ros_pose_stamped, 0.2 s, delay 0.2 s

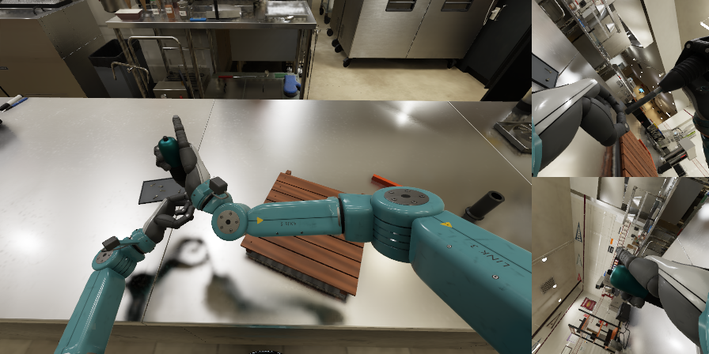R 479 232 309, 2 92 38, 100 0 -5, 0, tips 66 96 78, 20 31 83, 5 25 69. L 477 172 120, 10 -98 18, -99 -10 0, 0, tips 18 -41 105, 19 -53 107, 7 -45 63. Base. Head 0 48. Camera 151 0 592, 67 0 -74, 0 -100 0
right_pose: {position: {x: 0.4787, y: 0.2323, z: 0.3091}, orientation: {x: -0.409, y: -0.378, z: -0.578, w: 0.597}}
right_gripper: {position: 0.0000}
right_thumb: {thumb_x: 0.0659, thumb_y: 0.0964, thumb_z: 0.0778}
right_index: {index_x: 0.0197, index_y: 0.0306, index_z: 0.0833}
right_middle: {middle_x: 0.0046, middle_y: 0.0251, middle_z: 0.0685}
left_pose: {position: {x: 0.4768, y: 0.1725, z: 0.1196}, orientation: {x: 0.475, y: -0.429, z: 0.571, w: 0.513}}
left_gripper: {position: 0.0000}
left_thumb: {thumb_x: 0.0178, thumb_y: -0.0408, thumb_z: 0.1055}
left_index: {index_x: 0.0190, index_y: -0.0531, index_z: 0.1071}
left_middle: {middle_x: 0.0065, middle_y: -0.0447, middle_z: 0.0627}
base: {forward: 0.0000, left: 0.0000, turn_left: 0.000}
head: {pan: -0.001, tilt: 0.839}

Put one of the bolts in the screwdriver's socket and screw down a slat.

right_pose: {position: {x: 0.4788, y: 0.2322, z: 0.3075}, orientation: {x: -0.411, y: -0.379, z: -0.577, w: 0.596}}
right_thumb: {thumb_x: 0.0646, thumb_y: 0.0960, thumb_z: 0.0795}
right_index: {index_x: 0.0212, index_y: 0.0312, index_z: 0.0723}
right_middle: {middle_x: 0.0055, middle_y: 0.0291, middle_z: 0.0601}
left_pose: {position: {x: 0.4768, y: 0.1725, z: 0.1196}, orientation: {x: 0.475, y: -0.429, z: 0.572, w: 0.513}}
left_thumb: {thumb_x: 0.0182, thumb_y: -0.0468, thumb_z: 0.1029}
left_index: {index_x: 0.0200, index_y: -0.0465, index_z: 0.1030}
left_middle: {middle_x: 0.0065, middle_y: -0.0444, middle_z: 0.0629}
base: {forward: 0.0000, left: 0.0002, turn_left: 0.000}
